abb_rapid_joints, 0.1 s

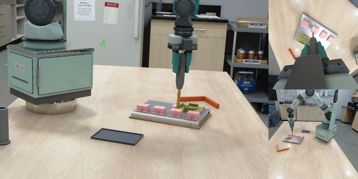R joints -42 41 -3 98 5 42 60, 390 295 192, -1 1 -100, -40 -92 0, 31. Camera 1439 -890 502, -71 66 -24, 67 74 4
MoveAbsJ [-41.7,40.6,-3.2,98.0,4.5,41.7,59.7], vmax, fine, tool0;
g_MoveTo 31.1;

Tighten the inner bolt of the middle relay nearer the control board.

MoveAbsJ [-42.4,40.9,-4.1,98.2,5.1,41.3,59.3], vmax, fine, tool0;
g_MoveTo 0.0;
